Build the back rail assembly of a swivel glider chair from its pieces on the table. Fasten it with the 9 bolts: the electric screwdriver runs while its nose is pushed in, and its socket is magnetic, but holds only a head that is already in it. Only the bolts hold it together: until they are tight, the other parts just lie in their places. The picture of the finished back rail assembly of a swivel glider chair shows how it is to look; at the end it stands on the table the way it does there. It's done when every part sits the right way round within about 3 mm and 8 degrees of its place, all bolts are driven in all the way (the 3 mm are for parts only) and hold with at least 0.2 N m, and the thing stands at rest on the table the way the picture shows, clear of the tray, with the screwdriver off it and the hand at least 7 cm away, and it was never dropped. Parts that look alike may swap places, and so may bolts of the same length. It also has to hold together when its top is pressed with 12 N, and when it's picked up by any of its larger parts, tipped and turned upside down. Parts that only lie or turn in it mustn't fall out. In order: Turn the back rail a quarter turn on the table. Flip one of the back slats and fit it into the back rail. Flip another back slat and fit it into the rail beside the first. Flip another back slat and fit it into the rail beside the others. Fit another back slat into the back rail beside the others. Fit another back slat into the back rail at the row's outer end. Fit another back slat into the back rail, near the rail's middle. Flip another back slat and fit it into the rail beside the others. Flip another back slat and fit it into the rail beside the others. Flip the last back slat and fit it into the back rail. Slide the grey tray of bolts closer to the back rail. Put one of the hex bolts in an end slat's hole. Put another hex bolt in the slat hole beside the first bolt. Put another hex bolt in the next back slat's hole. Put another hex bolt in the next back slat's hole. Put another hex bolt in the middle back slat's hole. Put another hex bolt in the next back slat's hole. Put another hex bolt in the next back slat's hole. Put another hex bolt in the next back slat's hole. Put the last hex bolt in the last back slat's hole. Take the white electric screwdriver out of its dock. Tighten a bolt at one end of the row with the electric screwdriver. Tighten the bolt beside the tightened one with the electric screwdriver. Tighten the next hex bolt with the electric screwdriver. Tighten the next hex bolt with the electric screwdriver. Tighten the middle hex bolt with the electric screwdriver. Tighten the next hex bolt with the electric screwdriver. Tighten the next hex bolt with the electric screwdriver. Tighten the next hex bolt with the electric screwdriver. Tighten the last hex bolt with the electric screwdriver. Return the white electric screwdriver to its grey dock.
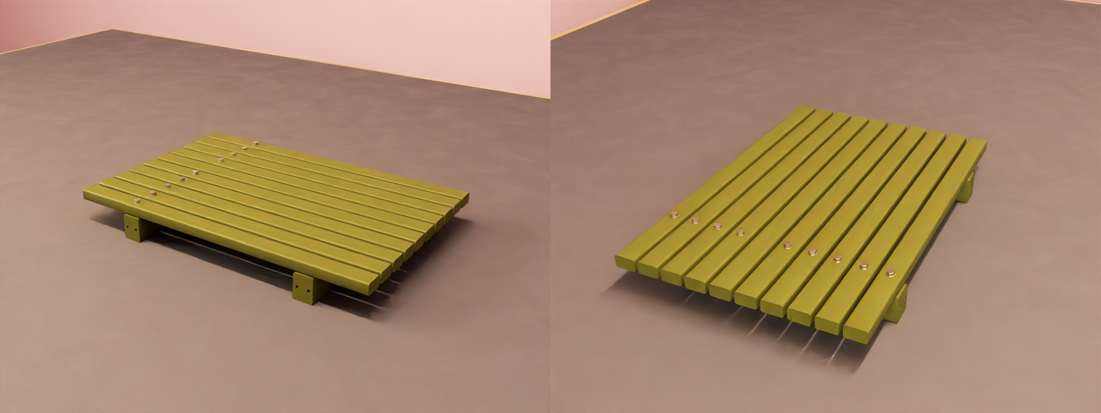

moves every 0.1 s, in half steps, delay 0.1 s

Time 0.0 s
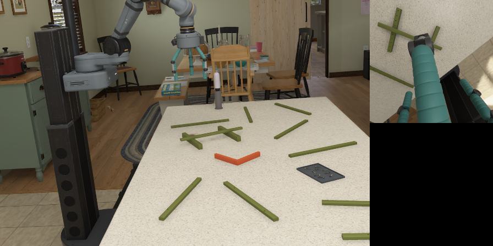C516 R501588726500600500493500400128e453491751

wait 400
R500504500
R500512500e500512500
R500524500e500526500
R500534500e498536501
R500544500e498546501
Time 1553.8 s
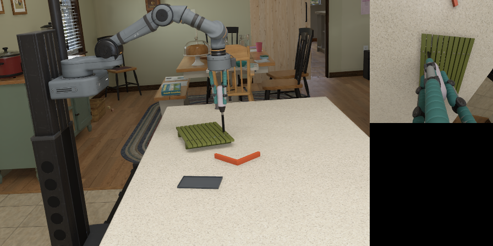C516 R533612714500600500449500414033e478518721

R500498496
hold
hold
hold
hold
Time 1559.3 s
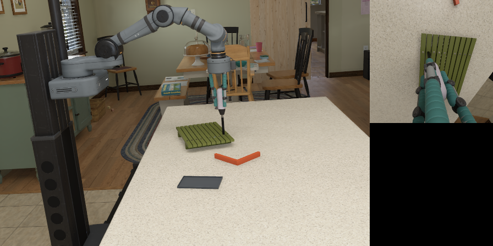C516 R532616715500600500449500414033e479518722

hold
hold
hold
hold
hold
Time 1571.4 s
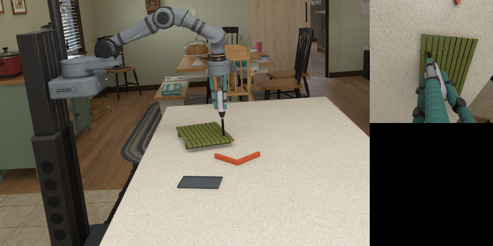C516 R532618715500600500449500414033e480520722

R500514500
hold
hold
hold
hold
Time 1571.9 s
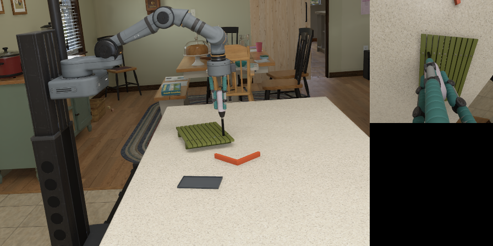C516 R532618715500600500449500414033e479520722

hold
hold
hold
hold
hold
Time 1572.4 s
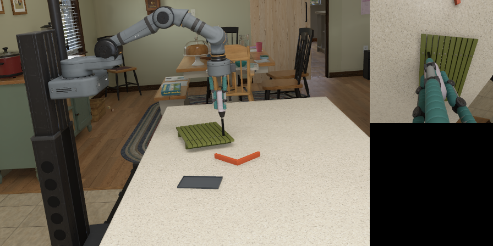C516 R532618715500600500449500414033e479520722

hold
hold
hold
hold
hold
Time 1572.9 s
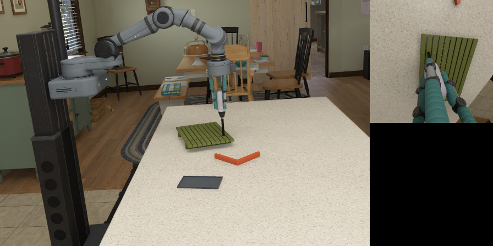C516 R532618715500600500449500414033e479520722

hold
hold
hold
hold
hold
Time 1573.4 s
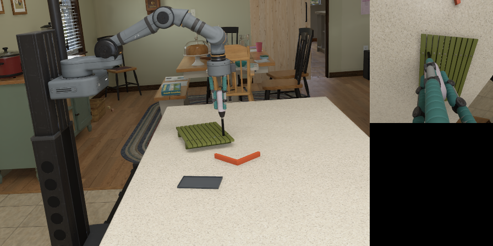C516 R532618715500600500449500414033e479520722

hold
hold
hold
hold
hold
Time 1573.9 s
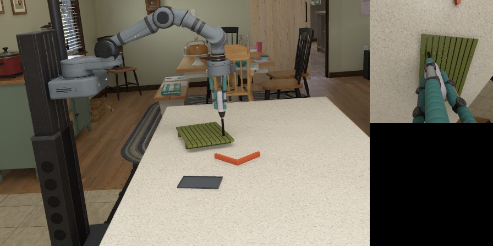C516 R532618715500600500449500414033e479520722

hold
hold
hold
hold
hold
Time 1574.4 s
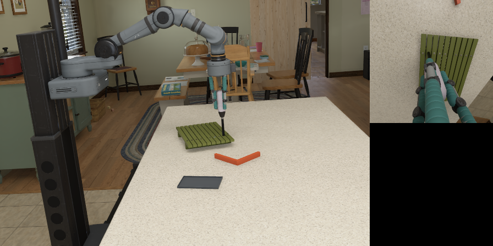C516 R532618715500600500449500414033e479520722

hold
hold
hold
hold
hold
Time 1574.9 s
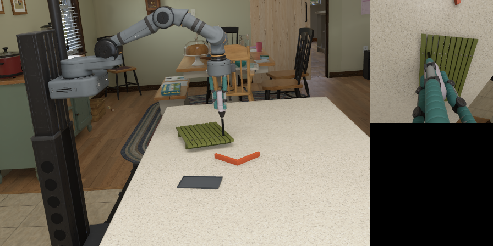C516 R532618715500600500449500414033e479520722

hold
hold
hold
hold
hold
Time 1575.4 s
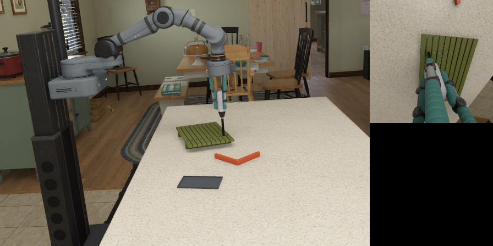C516 R532618715500600500449500414033e479520722

hold
hold
hold
hold
hold
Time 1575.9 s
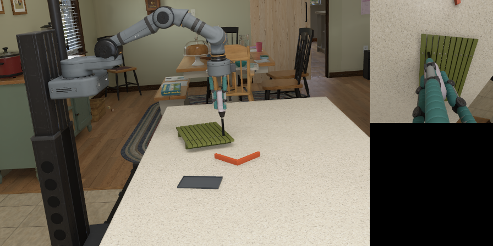C516 R532618715500600500449500414033e479520722

hold
hold
hold
hold
hold
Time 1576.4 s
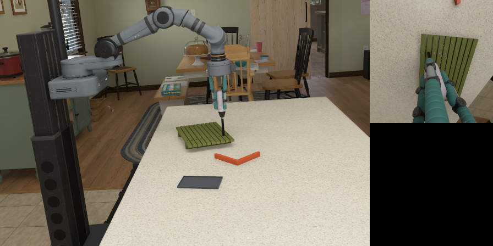C516 R532618715500600500449500414033e479520722

hold
hold
hold
hold
hold
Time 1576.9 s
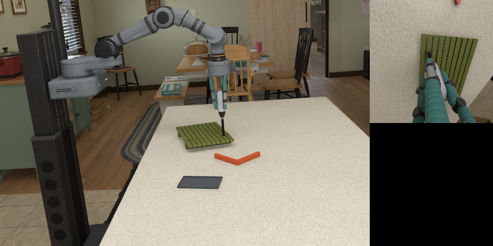C516 R532618715500600500449500414033e479520722

R500512500
R500502500
R500490500
R500482500
R502476499
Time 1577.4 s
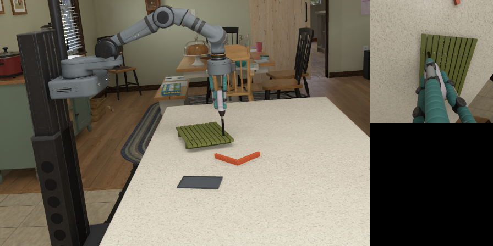C516 R532617715500600500449500414033e479519722

R504472498
R508478499
R516488497
R518496497
R518498497
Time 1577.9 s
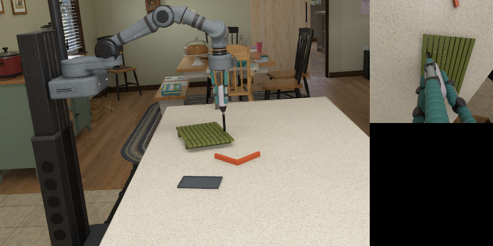C516 R535612715500600500449500414033e480521722

R514496496
R510496498
R508498499
hold
hold
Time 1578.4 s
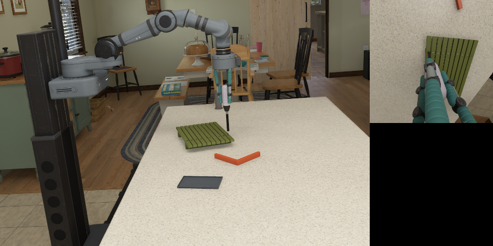C516 R538612714500600500449500414033e481524721

hold
hold
R500498500
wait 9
R499500503
R496502506
R497504508
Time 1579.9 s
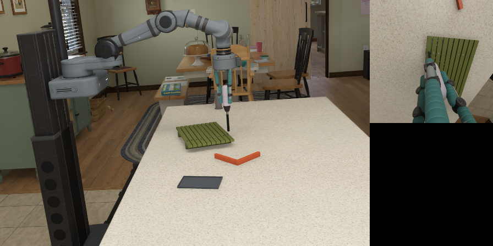C516 R538613714500600500449500414033e481524722

R497504508
R498506505
R498504505
R497504503
R498502501
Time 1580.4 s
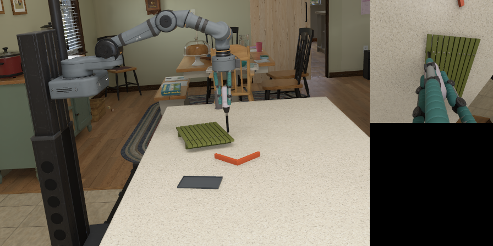C516 R537614716500600500449500414033e481524723

R500502500
R499502498
hold
R500500500
R500502500
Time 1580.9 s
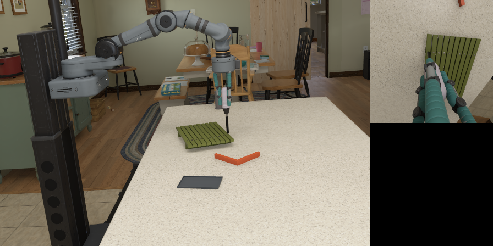C516 R537615716500600500449500414033e481524722

R500502500
R500500500
hold
hold
hold
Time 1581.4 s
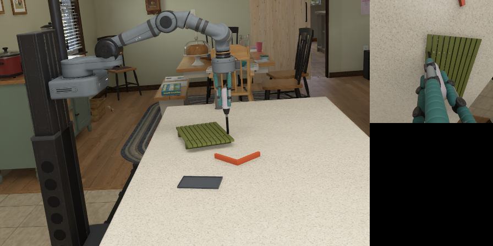C516 R537616716500600500449500414033e481524722

hold
hold
hold
hold
hold
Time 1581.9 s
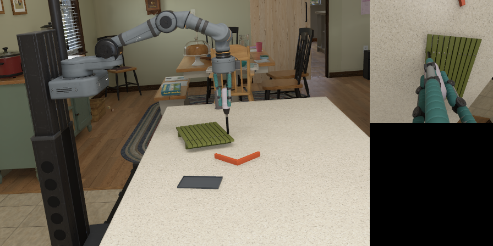C516 R537616716500600500449500414033e481524722

hold
hold
hold
hold
hold
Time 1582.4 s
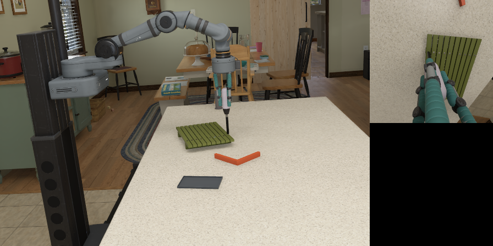C516 R537616716500600500449500414033e481524722

hold
hold
hold
hold
hold
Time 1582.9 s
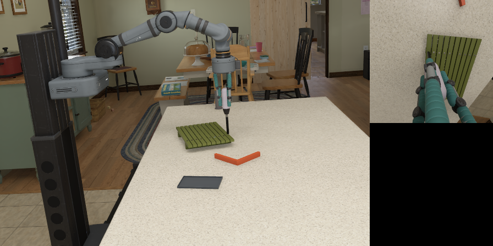C516 R537616716500600500449500414033e481524722

hold
hold
hold
hold
hold
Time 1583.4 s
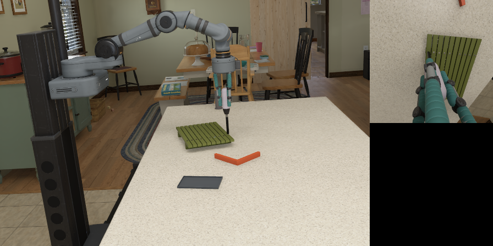C516 R537616716500600500449500414033e481524722

hold
hold
hold
hold
hold
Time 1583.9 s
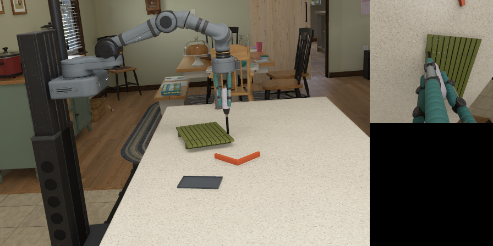C516 R537616716500600500449500414033e481524722

hold
hold
hold
hold
hold
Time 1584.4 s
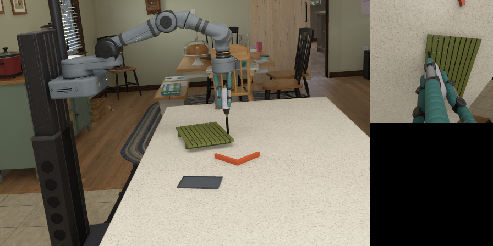C516 R537616716500600500449500414033e481524722

R500502500
R500506500
R500508500
R500508500
R500508500
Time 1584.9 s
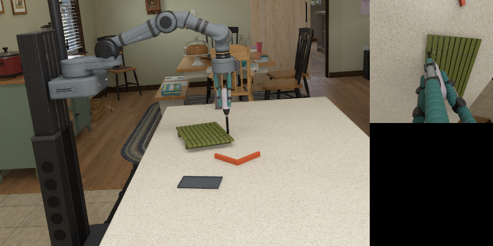C516 R537616716500600500449500414033e482525722

R500510500
hold
hold
hold
R502510499
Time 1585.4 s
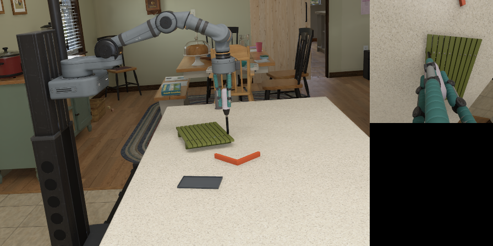C516 R537617716500600500449500414033e482525722

hold
hold
R500510500
hold
hold
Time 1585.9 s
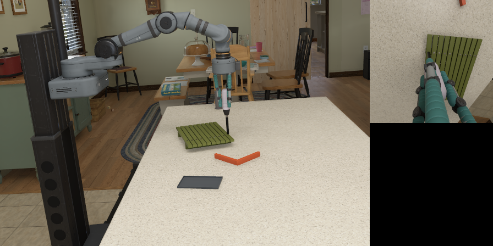C516 R537617716500600500449500414033e482525722

hold
R500510500
hold
R500510500
hold
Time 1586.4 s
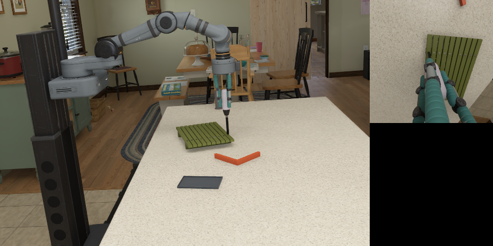C516 R537617716500600500449500414033e482525722

R502510499
hold
hold
hold
hold
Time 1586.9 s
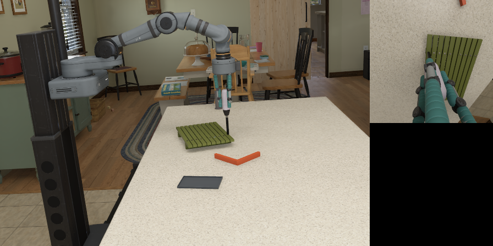C516 R537617716500600500449500414033e482526722

hold
R500510500
R500512500
R500514500
hold
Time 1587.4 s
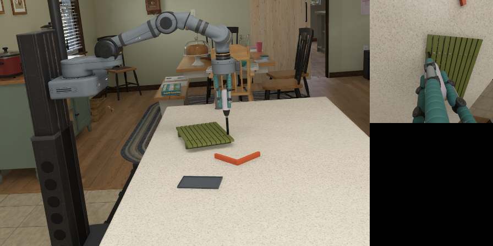C516 R537618716500600500449500414033e482526722

hold
R502514499
hold
R500514500
hold
